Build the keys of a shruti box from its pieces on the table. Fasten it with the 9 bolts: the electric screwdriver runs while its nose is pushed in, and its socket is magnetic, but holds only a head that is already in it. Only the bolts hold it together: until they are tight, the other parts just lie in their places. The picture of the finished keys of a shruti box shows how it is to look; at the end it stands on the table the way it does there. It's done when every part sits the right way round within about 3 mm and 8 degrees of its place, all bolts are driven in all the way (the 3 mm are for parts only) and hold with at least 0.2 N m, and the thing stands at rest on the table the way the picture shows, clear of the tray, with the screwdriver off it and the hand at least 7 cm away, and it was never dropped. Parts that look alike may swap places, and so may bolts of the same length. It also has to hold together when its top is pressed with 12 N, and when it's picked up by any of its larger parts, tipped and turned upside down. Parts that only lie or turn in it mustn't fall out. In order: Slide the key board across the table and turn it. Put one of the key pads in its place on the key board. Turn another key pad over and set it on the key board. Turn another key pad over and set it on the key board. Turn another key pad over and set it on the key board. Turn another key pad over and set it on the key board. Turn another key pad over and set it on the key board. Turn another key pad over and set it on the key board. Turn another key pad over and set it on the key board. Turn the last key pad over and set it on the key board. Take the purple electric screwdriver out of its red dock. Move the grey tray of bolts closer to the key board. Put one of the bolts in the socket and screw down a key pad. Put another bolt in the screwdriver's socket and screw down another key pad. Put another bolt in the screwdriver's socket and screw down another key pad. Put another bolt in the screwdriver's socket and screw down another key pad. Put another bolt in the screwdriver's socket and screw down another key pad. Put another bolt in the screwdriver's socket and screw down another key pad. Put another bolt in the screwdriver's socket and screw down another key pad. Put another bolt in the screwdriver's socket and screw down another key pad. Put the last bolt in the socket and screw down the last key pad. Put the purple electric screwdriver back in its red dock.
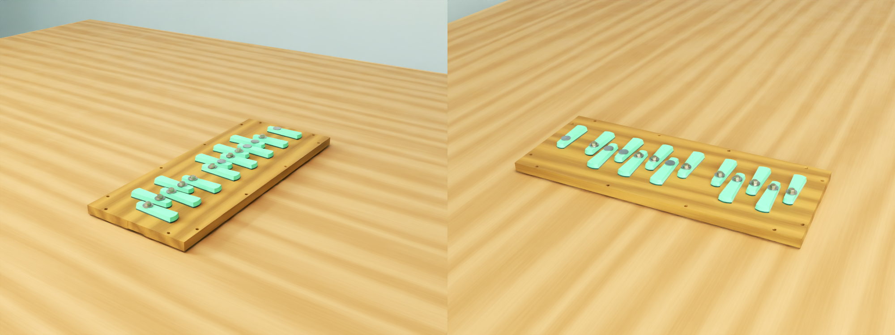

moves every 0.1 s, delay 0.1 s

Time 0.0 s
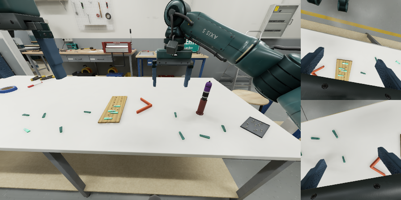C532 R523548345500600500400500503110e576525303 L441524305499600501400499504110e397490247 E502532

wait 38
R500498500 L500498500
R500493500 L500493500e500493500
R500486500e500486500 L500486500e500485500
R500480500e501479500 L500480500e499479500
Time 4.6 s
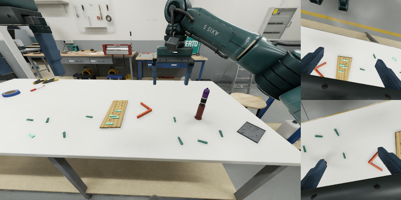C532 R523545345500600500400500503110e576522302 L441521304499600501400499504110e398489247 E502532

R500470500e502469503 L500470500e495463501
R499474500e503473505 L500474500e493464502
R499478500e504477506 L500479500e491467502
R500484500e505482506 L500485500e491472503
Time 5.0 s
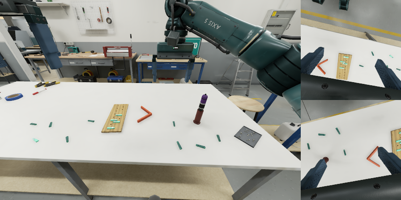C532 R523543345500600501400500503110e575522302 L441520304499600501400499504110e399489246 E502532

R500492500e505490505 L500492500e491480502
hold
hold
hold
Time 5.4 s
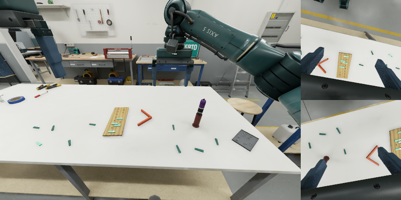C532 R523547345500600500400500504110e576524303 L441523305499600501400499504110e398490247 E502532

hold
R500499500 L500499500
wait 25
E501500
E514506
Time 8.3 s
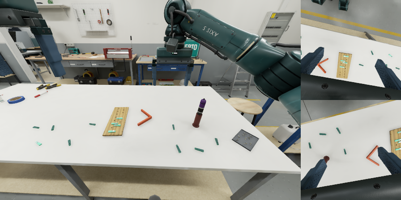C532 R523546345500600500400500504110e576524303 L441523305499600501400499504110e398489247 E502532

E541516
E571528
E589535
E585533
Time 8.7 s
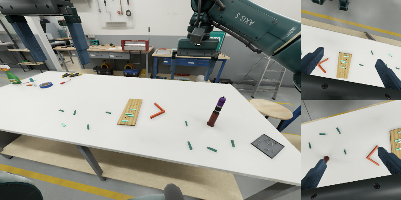C538 R551544337500600500404500528110e592522283 L462521318500600501404499528110e406487272 E516537

E559523
hold
hold
hold
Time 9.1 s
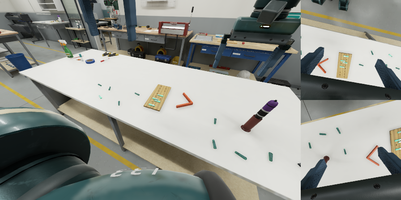C542 R572543325500600500412500547110e601520264 L481519325500600501412499547110e417486291 E528542

hold
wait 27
E492500
E468500
E437500
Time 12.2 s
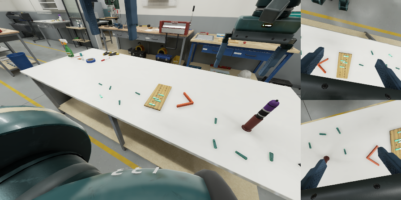C542 R568542328500600500410500543110e600520268 L477519324500600501410499544110e414486288 E526542

E413500
E407500
E423500
hold
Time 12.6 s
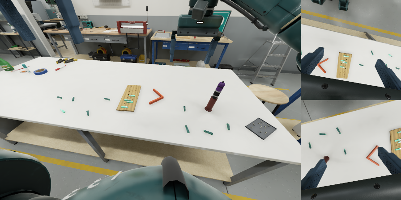C542 R524542345500600500400500505110e577520303 L442519306499600501400499505110e398486249 E503542

hold
hold
hold
hold
hold
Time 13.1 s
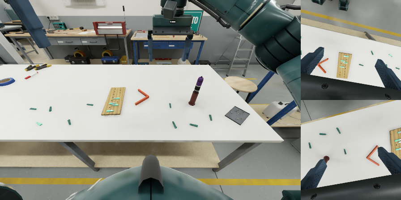C542 R519542346500600500400500500110e574520306 L439519303499600501400499501110e397486244 E500542

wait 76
B501502500
B503507500
B506512500
B508517500
B510521500
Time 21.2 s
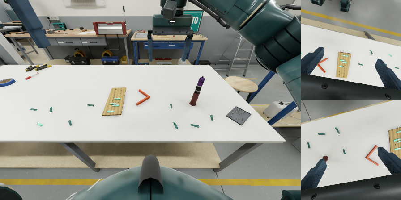C542 R519542346500600500400500500110e574520306 L439519303499600501400499500110e397486244 E500542

B512526500
B514529500
B515532500
B516534500
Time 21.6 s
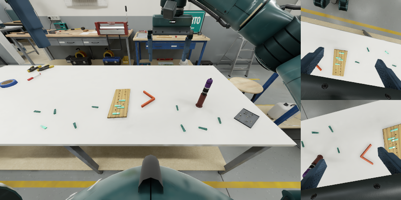C542 R519542346500600500400500500110e572520307 L439519303499600501400499501110e395486245 E500542

B517535499
B517535499
B517535500
B517535500
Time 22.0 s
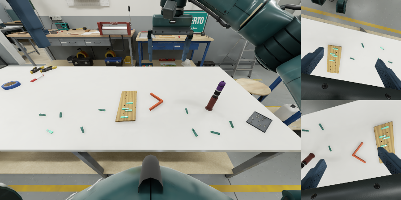C542 R519542346500600500400500500110e573520306 L439519303499600501400499501110e397486244 E500542

B516534500
B515532500
B513528500
B512524500
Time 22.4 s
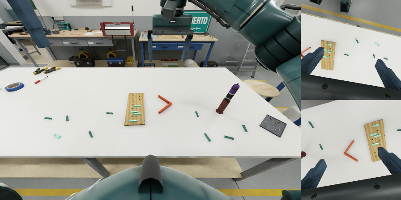C542 R519542346500600500400500500110e574520306 L439519303499600501400499501110e398486244 E500542

B510520500
B508516500
B505511500
B503506500
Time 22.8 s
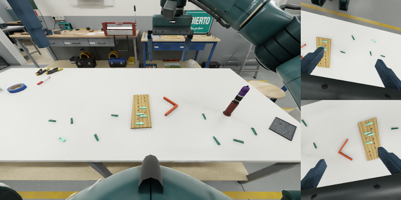C542 R519542346500600500400500500110e574520306 L439519303500600501400500501110e398486244 E500542

hold
hold
hold
hold
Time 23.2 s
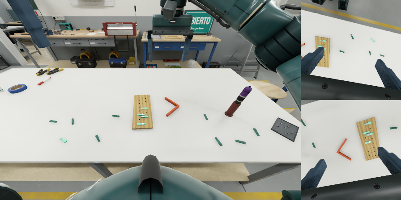C542 R519542346500600500400500500110e574520306 L439519303499600501400499501110e397486244 E500542

hold
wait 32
R499500500
R497501500500501502500
R494502500500502504500
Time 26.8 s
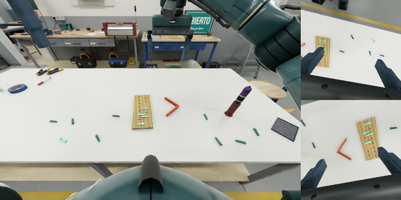C542 R518543346499600500400499501110e574520306 L439519303499600501400499501110e397486244 E500542

R490503499499503505500e501500500
R486503499499503507500
R483503498498504509500e502500500
R480504497497506511500e502500499
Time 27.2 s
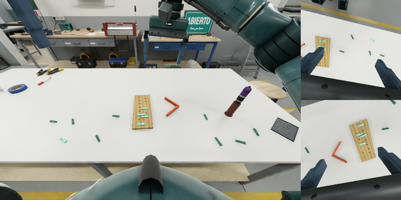C542 R511544345486599498401487507110e574521306 L439519303499600501400499500110e397486244 E500542

R476502497496508513500e502500499
R473501496495509514500e503502500
R470500495493510516500e504502501
R468499495491512518500e504503500
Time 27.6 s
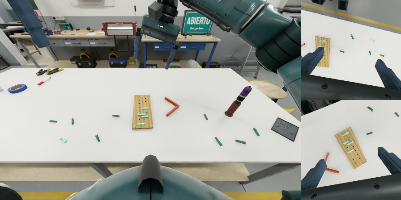C542 R501545344467594494407469521110e575521306 L439519303499600501400499501110e397486244 E500542

R466495494489514519500e504503500
R465491494487516520500e504503500
R465488495484517521500e505503500
R466484497481519522500e505503500
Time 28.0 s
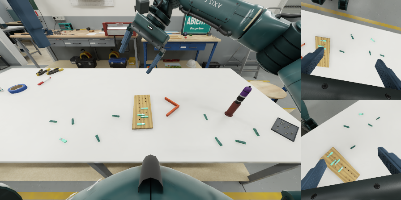C542 R485541341439578488428451549110e577522306 L439519303499600501400499501110e397486244 E500542

R467480500478521522500e505503500
R470477504474522522500e505504500
R473475509471523523500e506504500
R478474515468524523500e507505500
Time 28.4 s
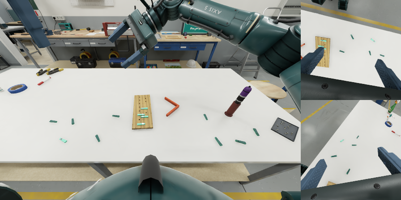C542 R472532343413547489467460586110e579523306 L439519303499600501400499501110e397486244 E500542

R484475521466525523500e507505500
R491476529463526523500e507505499
R497479535461526523500e506505499
R504484541461526523500e506503499
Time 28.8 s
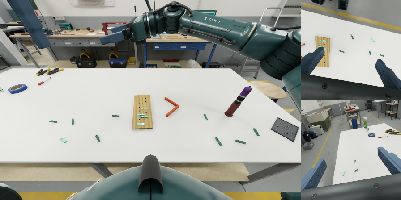C542 R467521355401513509511511599110e581525306 L439519303499600501400499500110e397486244 E500542

R512489545462527522500
R520492546465528521500
R527495544469529519500
R534500542471530517500
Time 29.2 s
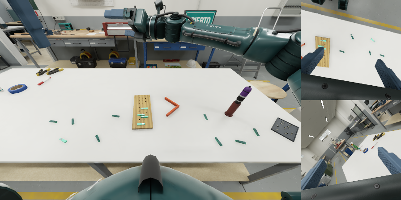C542 R475518375412498548535566567110e584523304 L439519303499600501400499501110e397486244 E500542

R542504539474531515500e507481491
R549509535476532513500
R556516529477533511500
R563520522477534511500
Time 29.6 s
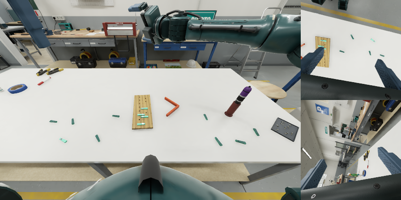C542 R497522390445508583538591517110e587515300 L439519303499600501400499501110e397486244 E500542

R568524515478535511500e507482488
R577528509478538511500e507482487
R587530502477541514500e511487487
R592532495476541519500e514492488
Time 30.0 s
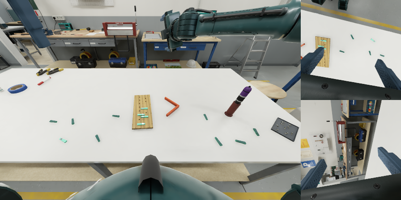C542 R536536394500537593507593463110e592509295 L439519303499600501400499501110e397486244 E500542

R589532489477540522500e516497489
R581531483479539523500e517501491
R571530478480537523500e517503492
R560528474482535523500
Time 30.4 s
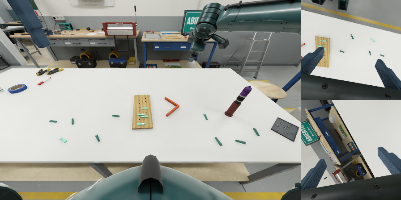C542 R570550385528569567450570449110e600509290 L439519303499600501400499501110e397486244 E500542

R551526471483533522500e515506492
R541524469484530521500
R531519469485527519500e513504492
R525516469485524518500
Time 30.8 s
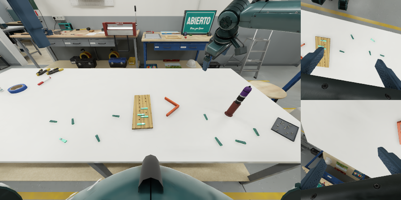C542 R585558373527588538416541464110e607511286 L439519303499600501400499501110e397486244 E500542

R520513471486521516500
R514510474487519514500e508504494
R510507476489517512500
R507504479491514511500
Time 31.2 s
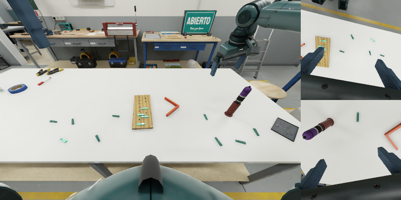C542 R592563361514598514402515486110e611514283 L439519303499600501400499500110e397486244 E500542

R506503483491511509500e505502496
R505503486492509507500
R502501489495507506500
R501501492496504504500
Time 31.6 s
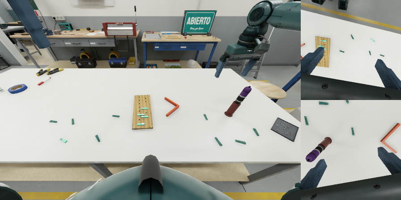C542 R594564354503600502400503500110e614515281 L439519303499600501400499501110e397486244 E500542

R501500496498502502500
R501500499499501501500
hold
hold
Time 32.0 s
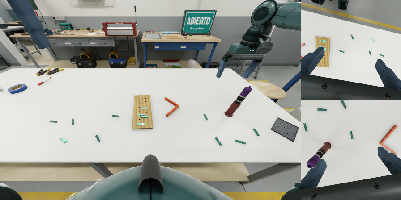C542 R595564353500600500400500502110e614515281 L439519303499600501400499501110e397486244 E500542

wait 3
L499500500
L496500500500499499500
L492500500501497498500
L488501500502496496500
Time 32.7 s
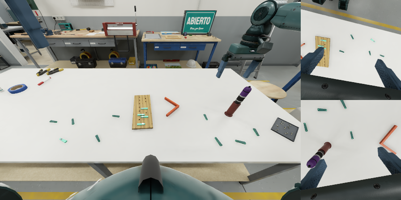C542 R594564353500600500400500502110e614515281 L436519303502600502400502498110e396487243 E500542

L484502501502495495500e489510490
L480504501502494494500
L477505500503493493500e484515486
L474507500503492492500
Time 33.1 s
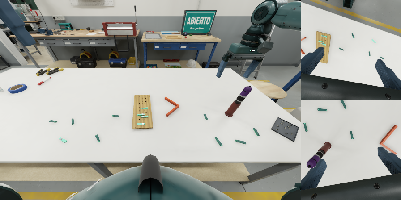C542 R595564353500600500400500502110e614515281 L428520303510599506401511490110e389492238 E500542

L473510500502492490500e480522486
L473515501502492489500
L474519502502492488500e479532487
L476522503502493486500e480534489
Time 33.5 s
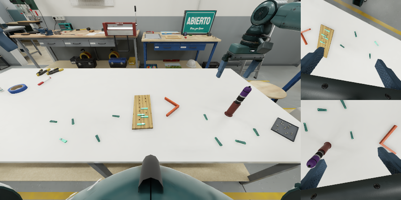C542 R595564353500600500400500502110e614515281 L416527304526596512407528478110e380505232 E500542

L480525504501494486500
L486530506501495485500e481543498
L493535509500497484500
L502536512499499484500e487547508
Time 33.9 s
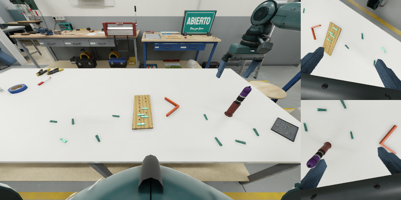C542 R595564353500600500400500502110e614515281 L410540307547587516418550472110e371525231 E500542

L511537514499501485500
R500500500 L521536517499504486500e494547520
L532534519499507486500e498549530
L541532519498509487500e503544534
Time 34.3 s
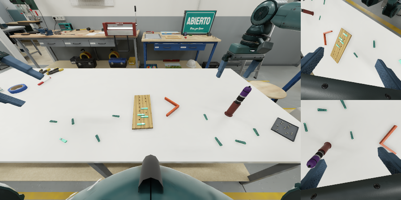C542 R594564353500600500400500502110e614516281 L419557314567574510430567476110e369546241 E500542

L551528519499511489500e508538539
L557522518501513491500e513533544
L561520517502516493500e518527548
Re499496499 L562520516505518496500e523519550
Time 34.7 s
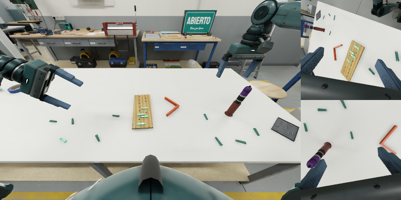C542 R594563353500600500400500502110e614515281 L444567322577563495436577490110e375560260 E500542

L559521517508520499500e527512550
L555523518511521501500e529504548
L549526520515522503500e531498544
L543529521517523505500e533494541
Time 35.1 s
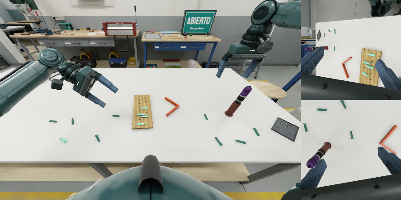C542 R594564353500600500400500502110e614514281 L469577330572567480437574524110e388563282 E500542

L536531521518523508500e533489537
L530531522519524509500e533486533
L524529522519524510500e533483529
L518527521518523512500e532481525
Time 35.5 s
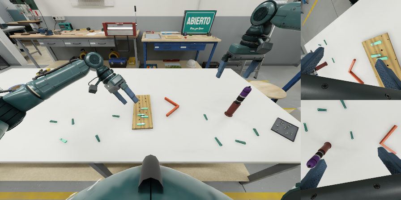C542 R594564353500600500400500502110e614515281 L484591339553581477446554564110e403558298 E500542

L513523520517522513500e531480521
L508519521516522513500e529480518
L504515521515521513500e527480514
L501511520513519513500e526482511
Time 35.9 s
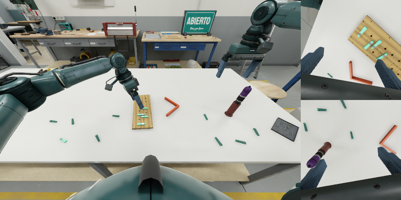C542 R594563353500600500400500502110e614515281 L488599349526596485467523592110e417547306 E500542

L499506519512517512500e523481508
Re501501500 L498505518510515511500
L497503516509512510500e518487505
Re498505500 L496501514507510509500
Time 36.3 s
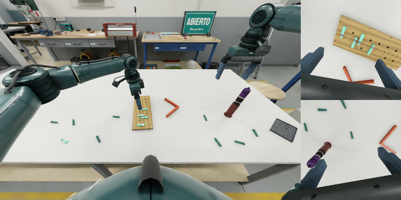C542 R595564353500600500400500502110e614515281 L488601356509599495484507599110e426541309 E500542

L497496512506508507500
L498498507504506505500
L498500505502503503500e505495501
L500500502501501501500
